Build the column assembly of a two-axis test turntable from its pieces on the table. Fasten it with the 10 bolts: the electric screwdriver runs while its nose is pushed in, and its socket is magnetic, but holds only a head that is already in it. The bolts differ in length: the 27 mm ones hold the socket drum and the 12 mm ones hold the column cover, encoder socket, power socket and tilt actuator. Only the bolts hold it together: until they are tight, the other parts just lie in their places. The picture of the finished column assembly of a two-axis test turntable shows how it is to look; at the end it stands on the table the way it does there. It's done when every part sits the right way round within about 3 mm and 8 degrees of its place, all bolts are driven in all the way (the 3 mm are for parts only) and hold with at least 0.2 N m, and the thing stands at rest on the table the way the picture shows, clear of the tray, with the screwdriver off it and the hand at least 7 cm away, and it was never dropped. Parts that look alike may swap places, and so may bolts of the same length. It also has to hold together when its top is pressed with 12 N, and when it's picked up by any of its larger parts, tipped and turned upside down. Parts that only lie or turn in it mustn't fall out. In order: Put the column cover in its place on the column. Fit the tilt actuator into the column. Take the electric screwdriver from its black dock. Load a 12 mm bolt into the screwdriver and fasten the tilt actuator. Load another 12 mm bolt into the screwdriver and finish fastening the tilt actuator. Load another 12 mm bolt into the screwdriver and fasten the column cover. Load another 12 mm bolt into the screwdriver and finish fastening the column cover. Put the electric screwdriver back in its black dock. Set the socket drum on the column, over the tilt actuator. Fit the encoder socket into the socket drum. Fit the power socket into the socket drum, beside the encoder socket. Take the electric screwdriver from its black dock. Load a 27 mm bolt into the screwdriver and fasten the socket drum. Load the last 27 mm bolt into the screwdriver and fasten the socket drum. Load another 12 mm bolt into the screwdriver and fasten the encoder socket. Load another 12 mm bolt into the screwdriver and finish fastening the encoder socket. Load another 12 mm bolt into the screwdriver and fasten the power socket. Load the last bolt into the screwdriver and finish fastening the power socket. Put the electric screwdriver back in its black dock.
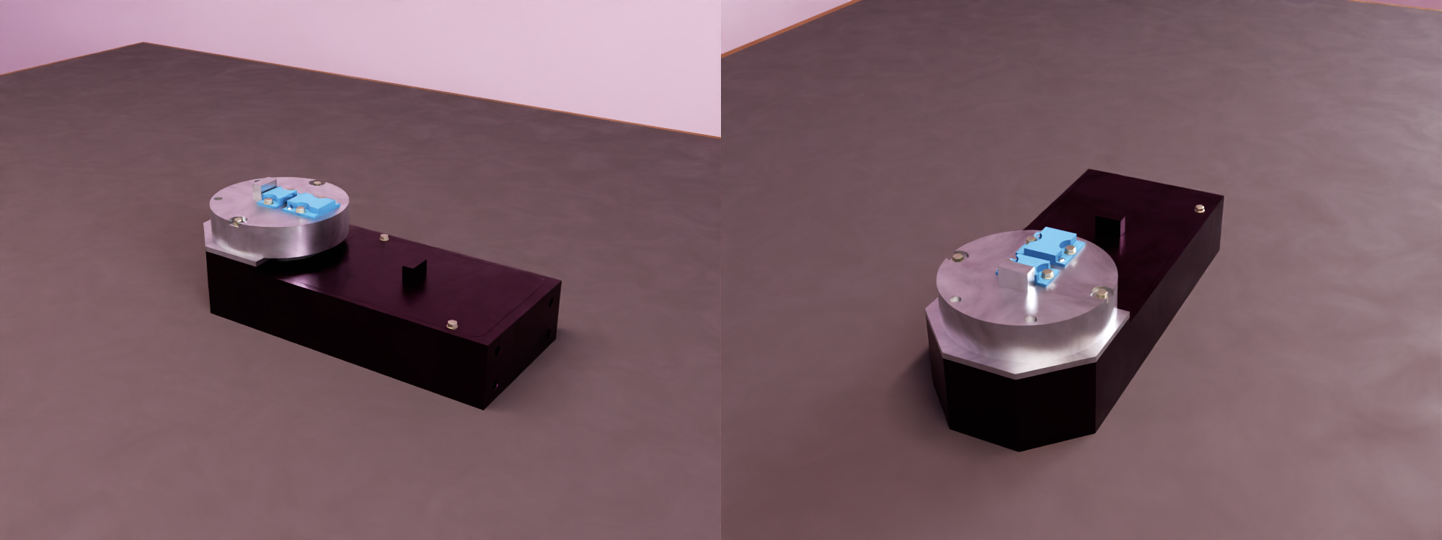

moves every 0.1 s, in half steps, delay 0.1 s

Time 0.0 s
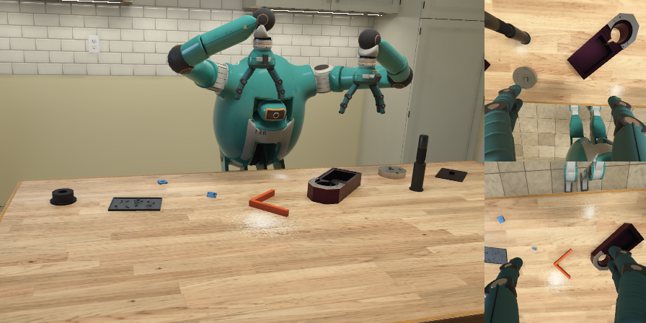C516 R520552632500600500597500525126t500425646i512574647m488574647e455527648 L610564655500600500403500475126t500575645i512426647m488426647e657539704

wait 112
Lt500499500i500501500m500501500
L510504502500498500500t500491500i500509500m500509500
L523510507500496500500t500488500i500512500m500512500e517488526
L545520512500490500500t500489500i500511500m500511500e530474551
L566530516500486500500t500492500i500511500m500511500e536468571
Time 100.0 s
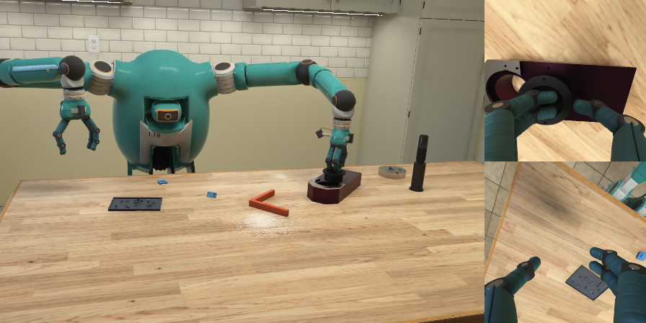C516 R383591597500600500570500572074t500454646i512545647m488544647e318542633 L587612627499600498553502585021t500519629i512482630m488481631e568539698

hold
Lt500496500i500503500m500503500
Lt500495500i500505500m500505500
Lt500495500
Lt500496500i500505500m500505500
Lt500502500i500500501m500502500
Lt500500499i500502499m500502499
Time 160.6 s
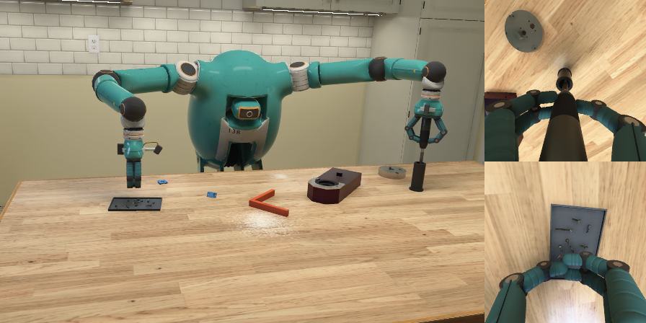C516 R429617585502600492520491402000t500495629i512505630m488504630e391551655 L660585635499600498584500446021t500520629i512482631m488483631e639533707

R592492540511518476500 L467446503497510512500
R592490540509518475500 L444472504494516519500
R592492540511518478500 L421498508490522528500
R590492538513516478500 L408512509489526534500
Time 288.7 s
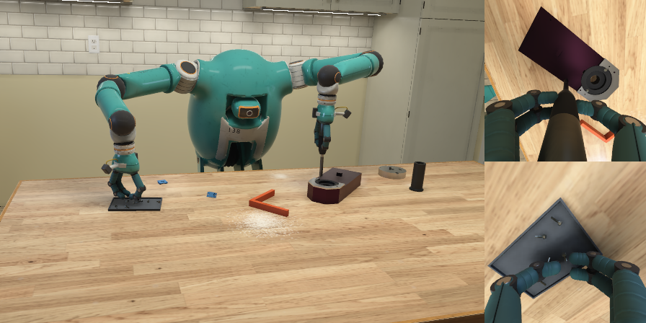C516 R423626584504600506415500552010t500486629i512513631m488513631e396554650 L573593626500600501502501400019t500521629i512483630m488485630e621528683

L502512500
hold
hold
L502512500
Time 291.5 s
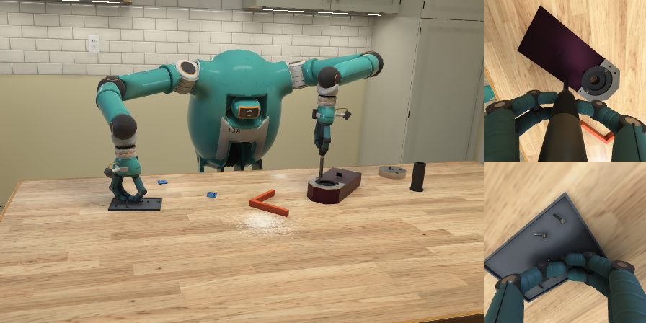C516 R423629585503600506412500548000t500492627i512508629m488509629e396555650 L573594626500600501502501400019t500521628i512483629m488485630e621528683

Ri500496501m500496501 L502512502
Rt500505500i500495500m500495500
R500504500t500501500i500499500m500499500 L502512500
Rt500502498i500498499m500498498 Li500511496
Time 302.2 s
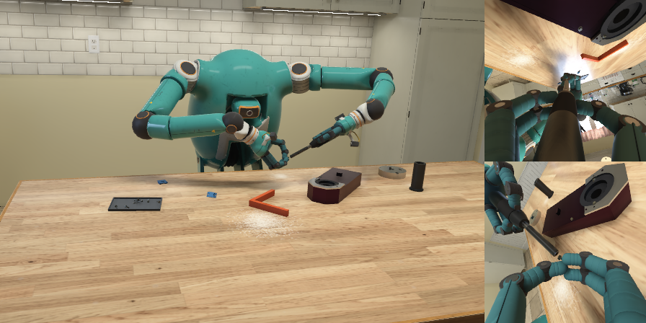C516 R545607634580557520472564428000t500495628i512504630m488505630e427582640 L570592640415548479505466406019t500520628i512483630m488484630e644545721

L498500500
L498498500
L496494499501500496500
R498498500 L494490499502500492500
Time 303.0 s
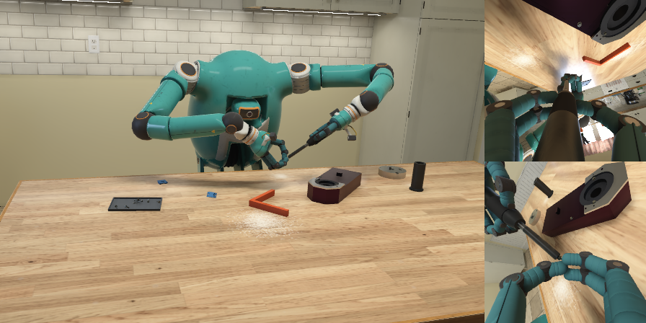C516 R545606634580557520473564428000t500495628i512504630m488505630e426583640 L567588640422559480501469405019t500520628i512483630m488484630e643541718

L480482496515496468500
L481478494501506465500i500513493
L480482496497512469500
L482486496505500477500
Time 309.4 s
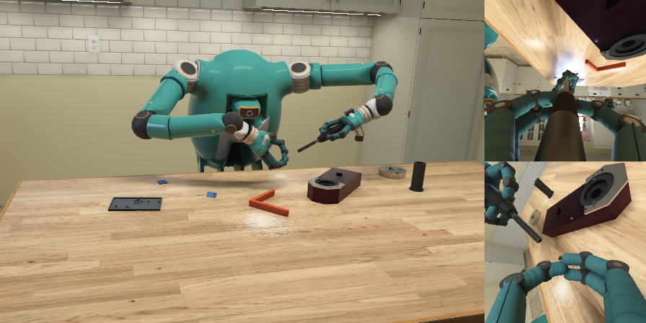C516 R545607634580557520472564428000t500495628i512504630m488505630e426582640 L577587642414547480522499402019t500520629i512483630m488485630e644539724

hold
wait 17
L496502499494502499500
L492504498484506497500
L490508498477512493500
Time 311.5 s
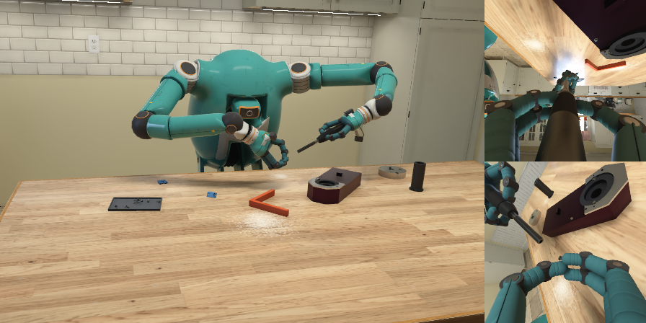C516 R545607634580557520472564428000t500495628i512504630m488505630e426582640 L576588642414547479521495402019t500520629i512483630m488485630e644540724

L488510497469514491500
L486510499465516492500
L484510499467516493500
L484510497471512492500
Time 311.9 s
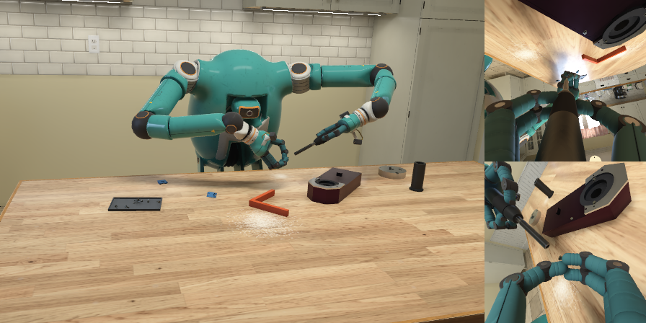C516 R545607634580557520472564428000t500495628i512504630m488505630e426582640 L573590642414546478509471405019t500520629i512483630m488485630e645542723

L487508495477508493500
L488506497488506497500
L490504498496502499500
L492502498
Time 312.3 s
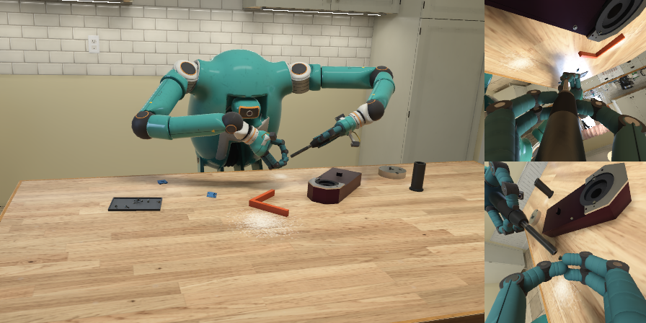C516 R545607634580557520472564428000t500495628i512504630m488505630e426582640 L570592641414546477502458409019t500520629i512483630m488485630e644544722

L494502499
L496502499
L498502500
L498500500
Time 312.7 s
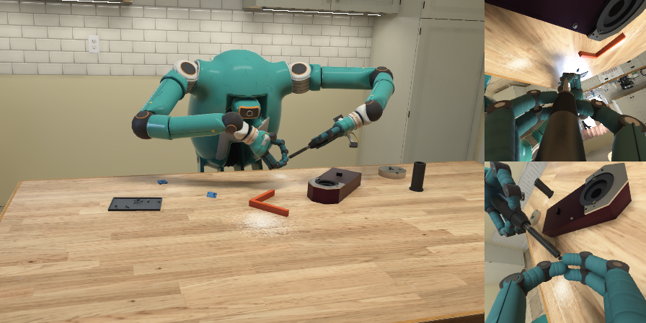C516 R545607634580557520472564428000t500495628i512504630m488505630e426582640 L569593641415546476502458409019t500520629i512483630m488485630e644544721

L496496499500500498500
L494490499502500492500
R500498500 L492486498503500488500
L488480499506500481500
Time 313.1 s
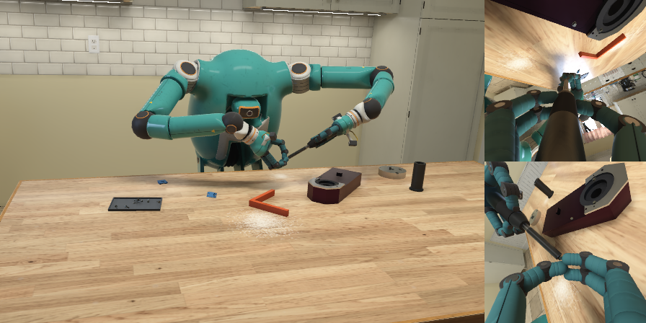C516 R545607634580557520472564428000t500495628i512504630m488505630e426582640 L568592640416550477501459409019t500520629i512483630m488485630e644544721

L482476498510500473500
R500500500 L480474496513496470500e487458473
Re500498498 L479476493515494468500
L481478494505502466500e483466464
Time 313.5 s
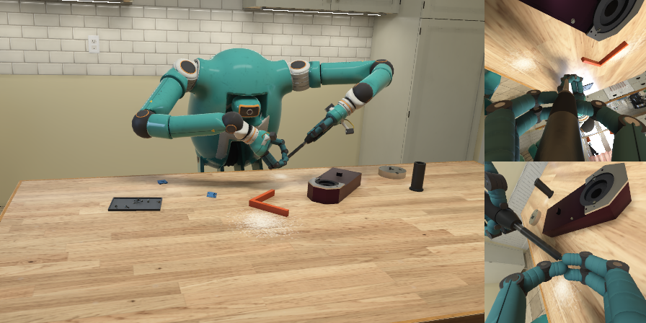C516 R545606634580557520473564428000t500495628i512504630m488505630e426581641 L565586639428567480495466406019t500520629i512483630m488485630e642537717

Re501510496 L480488498497512467500i500513493
L483474492499502475500e484468470
Re501512496 L487500501514488484500
R501490496498500500500 L495484497506492491500e491478486
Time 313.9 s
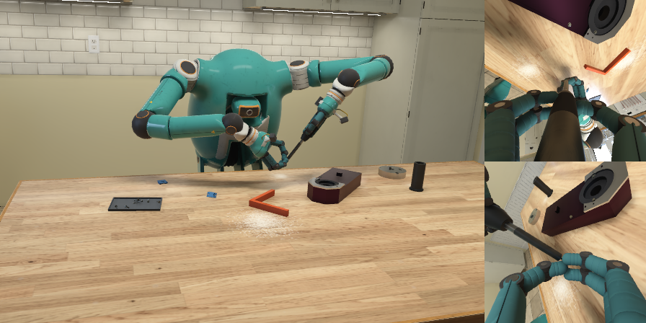C516 R545606634580557520473564428000t500495629i512505630m488505630e426582641 L561583638444581482487470405019t500520629i512483630m488485630e639532709

Re500508498 L497508503503502497500
L502492498e498492502
L505504505
L506482501
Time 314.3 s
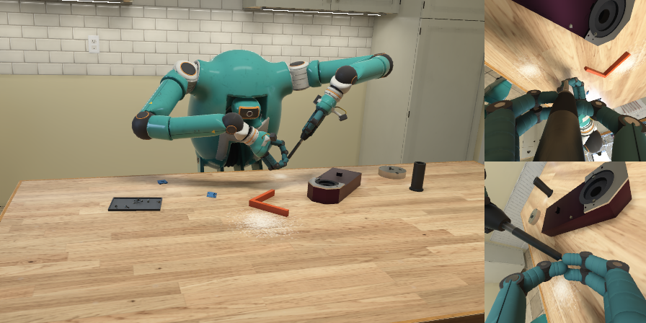C516 R545607634580557520472564428000t500495629i512504630m488505630e426582640 L561584638446582483488473405019t500520629i512483630m488485630e638530707

L509488504
L514482503
R500502500t500501500 L514478503
L509486504
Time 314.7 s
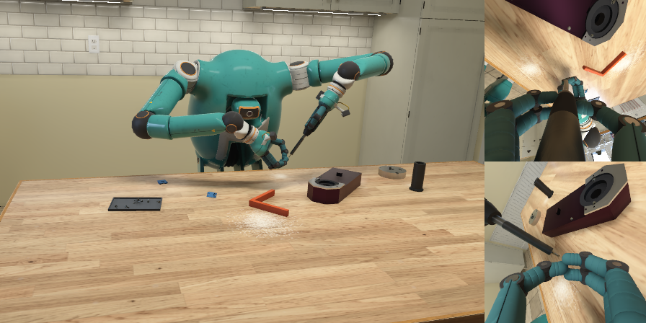C516 R545607634580557520472564428000t500495628i512504630m488505630e426582640 L563580639446582483488472405019t500520629i512483630m488485630e638529709

hold
hold
Ri500499499
hold
hold
Ri500499500 L500498500
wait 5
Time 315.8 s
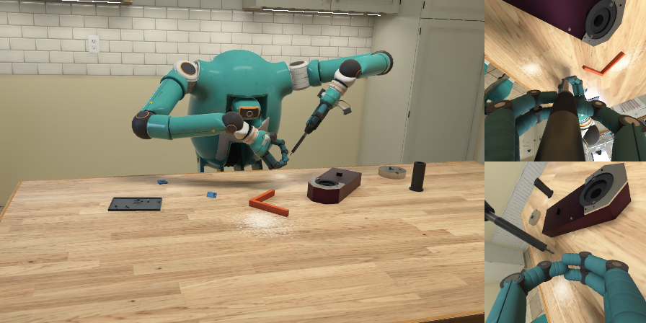C516 R545607634580557520472564428000t500495629i512504630m488505630e426582640 L564579640446582483488473405019t500520629i512483630m488485630e639528710

hold
hold
hold
hold
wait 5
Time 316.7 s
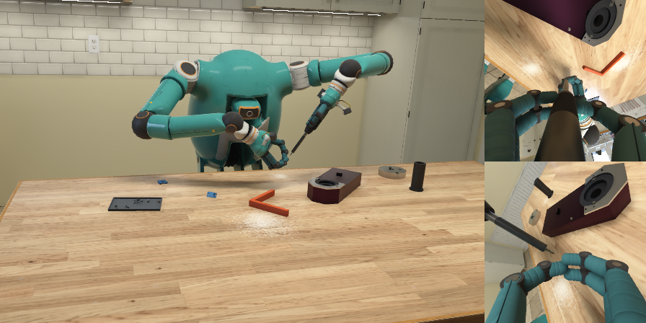C516 R545607634580557520472564428000t500495629i512504630m488505630e426582640 L564579640446582483488473405019t500520629i512483630m488485630e639528710

hold
hold
R496496499i500500499 L504498501500500498500
R490492498t500496500i500504500m500503500 L512494501501500496500
R475484495498500502500t500492501i500508501m500507501 L531492500504500489500
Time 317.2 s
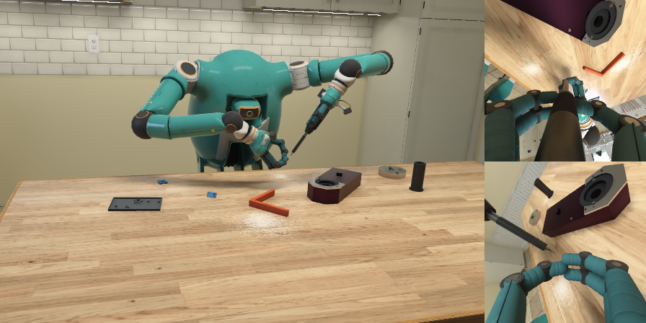C516 R545606634580557520472564428000t500495629i512504630m488505630e426582640 L564579640447583484487473405019t500520629i512483630m488485630e639528710

R455478490495498505500t500491501i500509501m500508501 L553494499509500479500
R437476487492494510500 L573498495510500472500
R423478486486490517500 L586502492512500464500
R412480483482488525500 L594504491515500460500e489484483
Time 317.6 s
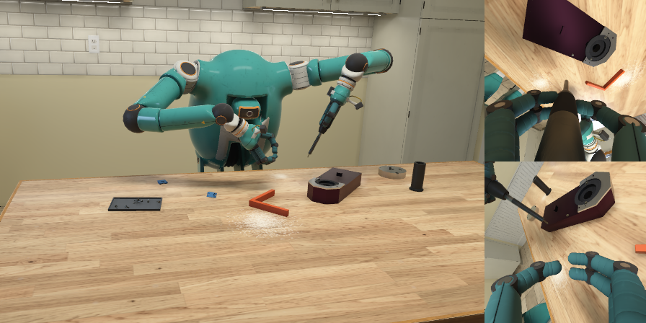C516 R533602632576563519471558424009t500486630i512512631m488512631e419577641 L578578639462592489483481403019t500520629i512483630m488485630e638526710

R406482482480486528500 L594504491515500458500
R402482481479484530500 L590508493515500460500
R404486481479484530500 L581512495512500464500
R406484482481482531500 L564514495508502471500
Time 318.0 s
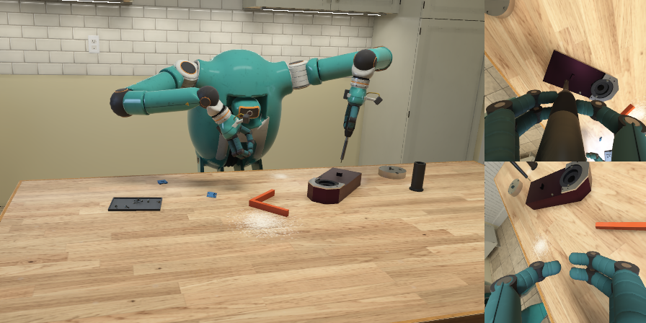C516 R512599628559580515469539413010t500486630i512513631m488513631e408564642 L599580638490599499481497402019t500520629i512483630m488485630e636524706

R403484483483482531500e466444515 L542520497506500481500
R403484483483482531500 L521526498504500489500m500509496
R402488481483480531500 L506526499
R404488481485480532500 L500522500
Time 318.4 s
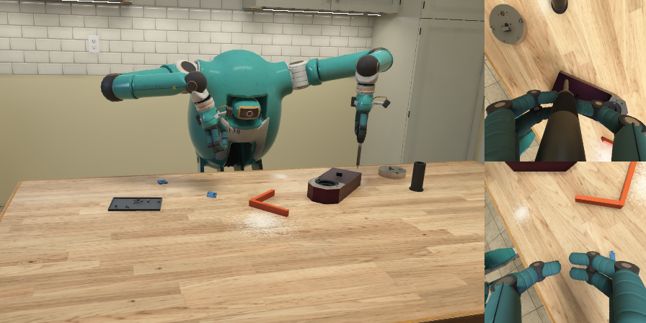C516 R490595624537592509475519405010t500486630i512513631m488513631e400552646 L607585637502600504480504402019t500520629i512483630m488485630e635525704

R404486481487480532500 L500518502
R406484482489480532500 L500510502
R410488483489482532500
R425492486492484527500
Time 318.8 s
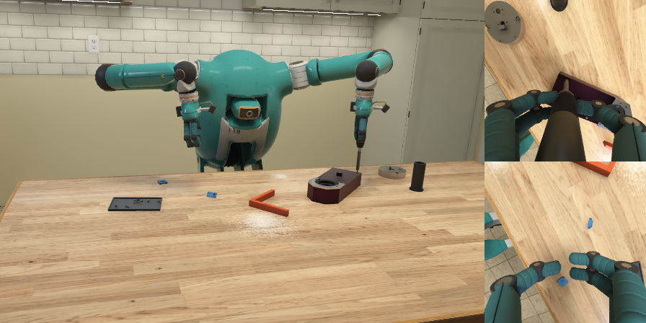C516 R468592619513599503487505401010t500486630i512513631m488513631e395544651 L607589637502600504480504402019t500520629i512483630m488485630e635527704

R449494491496488520500
R471496494497494512500
R488498497
hold
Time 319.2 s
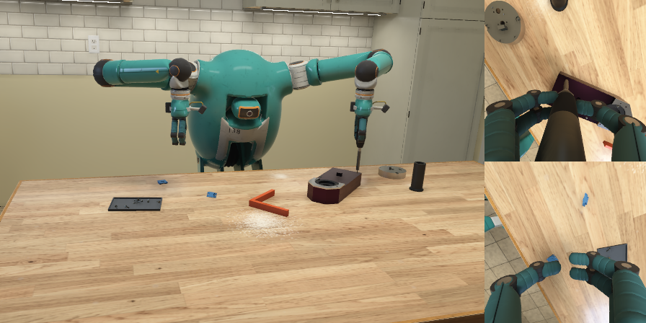C516 R458591617501600501494501400010t500486630i512513631m488513631e392541653 L607589637502600504480504402019t500520629i512483630m488485630e636527704

hold
hold
hold
hold
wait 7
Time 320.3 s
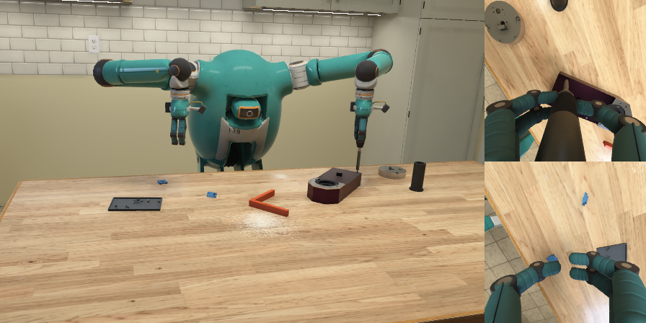C516 R457591617501600501494501400010t500486630i512513631m488513631e392541653 L607589637502600504480504402019t500520629i512483630m488485630e636527704

hold
hold
hold
hold
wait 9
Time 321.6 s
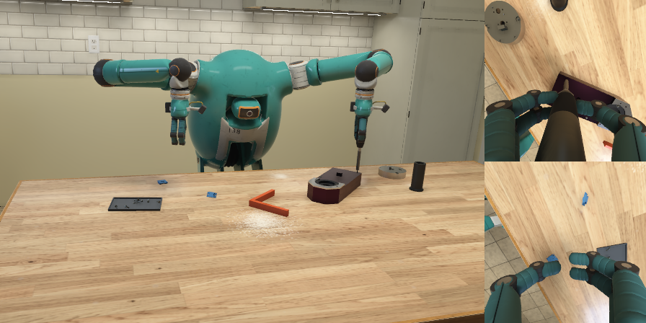C516 R457591617501600501494501400010t500486630i512513631m488513631e392541653 L607589637502600504480504402019t500520629i512483630m488485630e636527704

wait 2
Li500514492
L498498500
L498500500
L498502500
L500504500
L500504500e498494500
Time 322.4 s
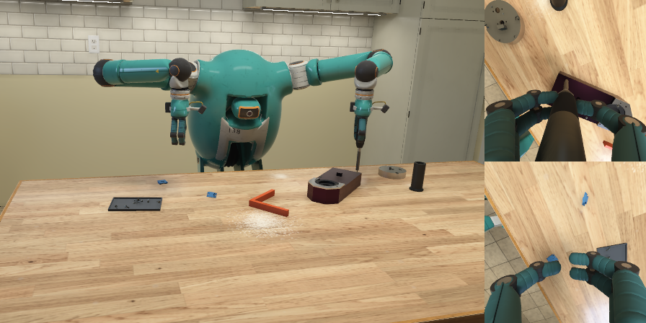C516 R457591617501600501494501400010t500486630i512513631m488513631e392541653 L607589637502600504480504402019t500520629i512483630m488485630e635527703

L500504500
L500502500
hold
L500500500
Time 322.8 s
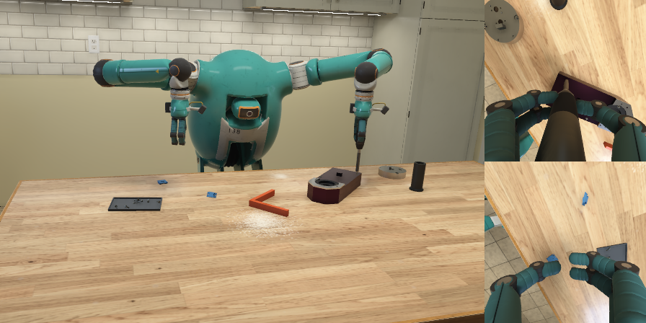C516 R457591617501600501494501400010t500486630i512513631m488513631e392541653 L607590637502600504480504402019t500520629i512483630m488485630e635526703

hold
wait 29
L500500500
L500504500
L500508500
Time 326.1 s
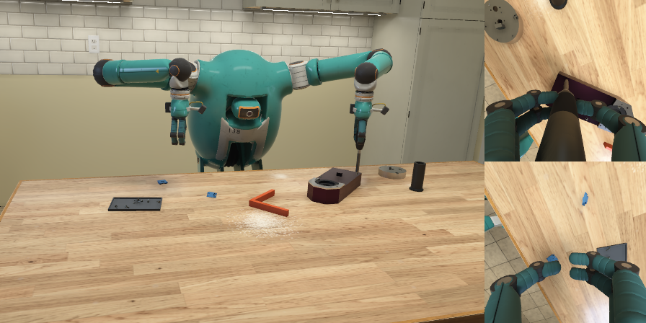C516 R457591617501600501494501400010t500486630i512513631m488513631e392541653 L607591637502600503480504402019t500520629i512483630m488485630e635526703

L500508502
L500504502
L500504500
hold
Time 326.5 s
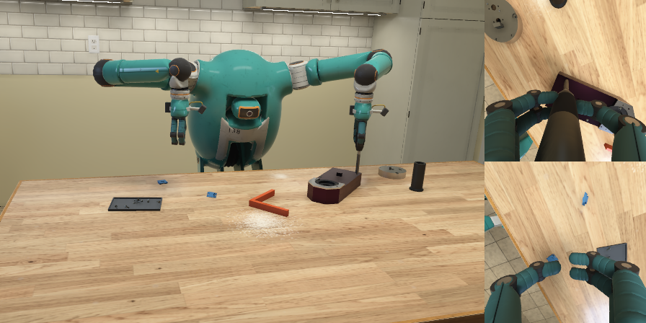C516 R457591617501600501494501400010t500486630i512513631m488513631e392541653 L607592637502600503480504402019t500520628i512483630m488485630e635527703

hold
Li500513493
Le504518501
Re500494502 L500508500
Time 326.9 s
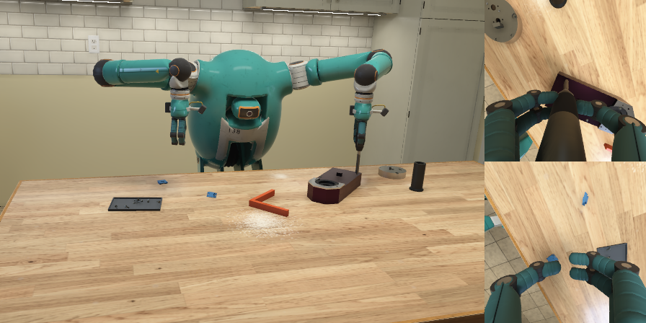C516 R457591617501600501494501400010t500486630i512513631m488513631e392541653 L606592637502600503480504402019t500520628i512483630m488485630e635527703

L502508502e502510500
Re500490502 L500506500t500488494
Le502512498
L500506498i500512496m500510496
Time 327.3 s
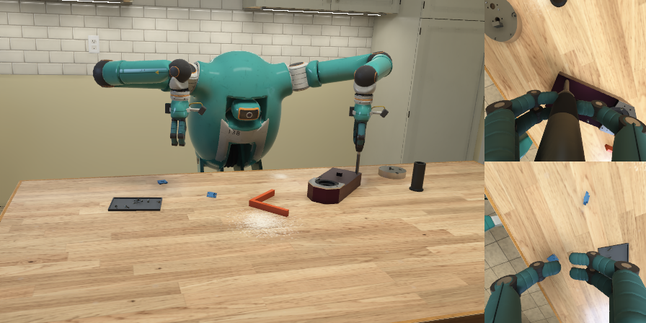C516 R457591617501600500494500400010t500486630i512513631m488513631e392542653 L606592637502600503480504402019t500520628i512483629m488485629e636529703

Lt500487494
L502506500
hold
hold
